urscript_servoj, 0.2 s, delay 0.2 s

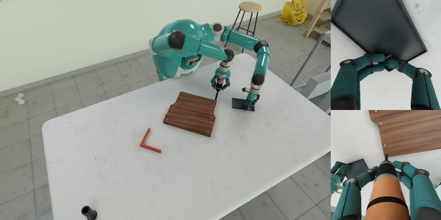R joints 153 38 -112 97 -52 65 37, 457 25 169, 0 0 -100, -81 -59 0, 25, tips 0 -22 145, 12 22 146, -12 19 146. L joints 96 62 -70 90 -100 78 150, 597 212 8, 14 -1 -99, -16 99 -4, 4, tips 0 11 130, 12 -10 131, -12 -10 131. Torso joints 372. Base. Camera 1151 -687 1065, -58 27 -77, 44 90 -1
servoj([2.6718, 0.6598, -1.9533, 1.6882, -0.9134, 1.1432, 0.6447]) # right
rq_move(204) # right
set_thumb([0.000, -0.022, 0.145]) # right
set_index([0.012, 0.022, 0.146]) # right
set_middle([-0.012, 0.019, 0.146]) # right
servoj([1.6785, 1.0766, -1.2272, 1.5699, -1.7506, 1.3537, 2.6189]) # left
rq_move(247) # left
set_thumb([0.000, 0.011, 0.130]) # left
set_index([0.012, -0.010, 0.131]) # left
set_middle([-0.012, -0.010, 0.131]) # left
set_torso([0.372])
set_base([0.000, 0.000, 0.0000])

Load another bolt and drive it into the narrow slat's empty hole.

servoj([2.6716, 0.6595, -1.9526, 1.6863, -0.9120, 1.1453, 0.6434]) # right
rq_move(235) # right
set_thumb([0.000, -0.008, 0.140]) # right
set_index([0.012, 0.009, 0.142]) # right
set_middle([-0.012, 0.010, 0.143]) # right
servoj([1.6817, 1.0736, -1.2569, 1.5623, -1.7493, 1.3255, 2.6161]) # left
rq_move(246) # left
set_middle([-0.012, -0.011, 0.132]) # left
